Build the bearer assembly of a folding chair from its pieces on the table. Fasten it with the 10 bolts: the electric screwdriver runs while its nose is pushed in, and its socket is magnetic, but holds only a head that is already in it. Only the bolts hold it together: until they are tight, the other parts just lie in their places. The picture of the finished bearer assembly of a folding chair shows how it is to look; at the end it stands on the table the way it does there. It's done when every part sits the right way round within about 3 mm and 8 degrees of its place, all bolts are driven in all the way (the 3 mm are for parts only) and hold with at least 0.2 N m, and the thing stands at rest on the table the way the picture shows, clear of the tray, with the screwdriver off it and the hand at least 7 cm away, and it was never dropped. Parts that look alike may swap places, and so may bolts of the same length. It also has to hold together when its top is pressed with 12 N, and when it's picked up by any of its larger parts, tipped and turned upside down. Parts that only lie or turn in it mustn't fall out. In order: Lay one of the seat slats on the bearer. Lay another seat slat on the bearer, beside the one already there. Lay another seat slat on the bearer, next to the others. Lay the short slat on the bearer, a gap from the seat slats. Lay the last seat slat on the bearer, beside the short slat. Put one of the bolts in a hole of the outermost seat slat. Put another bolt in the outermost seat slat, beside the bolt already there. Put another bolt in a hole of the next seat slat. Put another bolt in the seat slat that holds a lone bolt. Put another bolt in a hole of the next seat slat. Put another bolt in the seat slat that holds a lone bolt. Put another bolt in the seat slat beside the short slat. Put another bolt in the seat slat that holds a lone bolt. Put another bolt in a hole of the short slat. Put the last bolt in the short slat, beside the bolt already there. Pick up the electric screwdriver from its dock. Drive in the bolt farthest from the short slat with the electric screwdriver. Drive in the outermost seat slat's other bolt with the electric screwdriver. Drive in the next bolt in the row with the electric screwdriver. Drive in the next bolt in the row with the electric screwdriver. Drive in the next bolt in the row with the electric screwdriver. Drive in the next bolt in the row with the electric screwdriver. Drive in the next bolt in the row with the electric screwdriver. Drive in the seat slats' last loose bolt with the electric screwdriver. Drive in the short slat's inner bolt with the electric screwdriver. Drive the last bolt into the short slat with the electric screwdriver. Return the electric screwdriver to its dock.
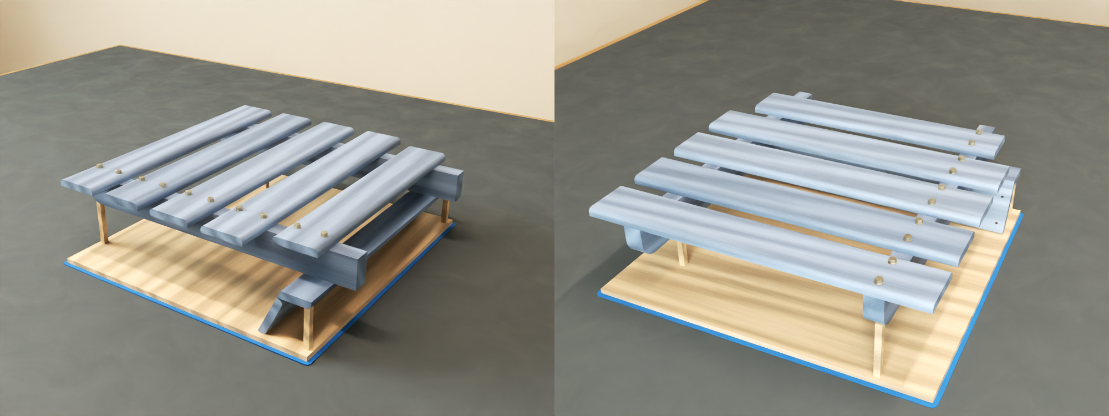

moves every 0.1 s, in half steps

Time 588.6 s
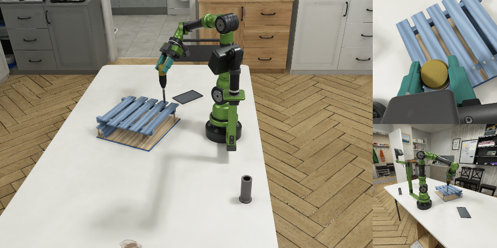C532 R460676654451570449428500569036e534614624

R489502504
R495504503
R498504502
R500504502
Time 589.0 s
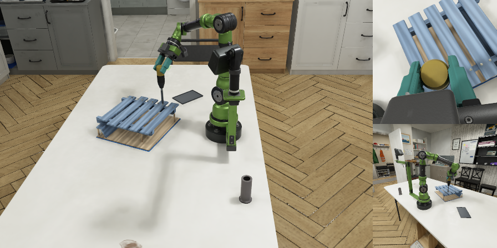C532 R459677655451570449428500569036e533614626

R500506502
R500506500
R500506500
R500508500
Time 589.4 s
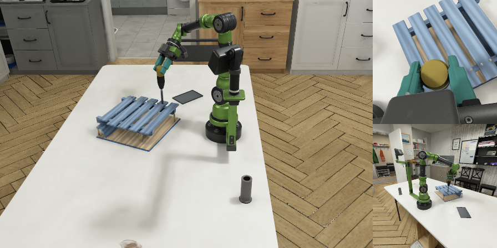C532 R459678655450570448428500569036e532614626

hold
R502508500
hold
R500508500
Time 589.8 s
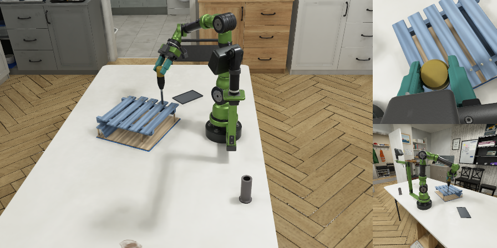C532 R459678655451570448428500569036e532614626

R500508500
R500508500
hold
hold
